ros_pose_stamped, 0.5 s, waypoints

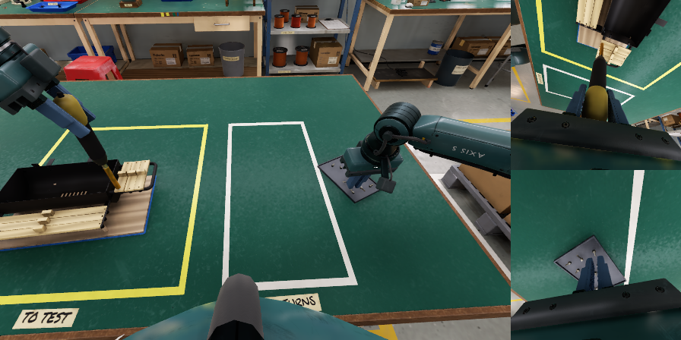R 508 -274 32, 20 2 -98, -8 100 1, 8. L 493 278 242, 7 -43 -90, 99 17 0, 35. Base. Camera 110 -5 492, 70 -4 -71, -6 -100 0
right_pose: {position: {x: 0.5081, y: -0.2741, z: 0.0321}, orientation: {x: -0.039, y: 0.994, z: 0.007, w: 0.102}}
right_gripper: {position: 0.0077}
left_pose: {position: {x: 0.4931, y: 0.2785, z: 0.2423}, orientation: {x: 0.627, y: 0.747, z: -0.143, w: 0.169}}
left_gripper: {position: 0.0353}
base: {forward: 0.0000, left: 0.0000, turn_left: 0.000}

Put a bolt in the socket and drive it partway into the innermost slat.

right_pose: {position: {x: 0.5081, y: -0.2741, z: 0.0321}, orientation: {x: -0.040, y: 0.994, z: 0.007, w: 0.102}}
right_gripper: {position: 0.0088}
left_pose: {position: {x: 0.4939, y: 0.2764, z: 0.2423}, orientation: {x: 0.628, y: 0.747, z: -0.142, w: 0.169}}
left_gripper: {position: 0.0001}
base: {forward: 0.0000, left: 0.0002, turn_left: 0.000}
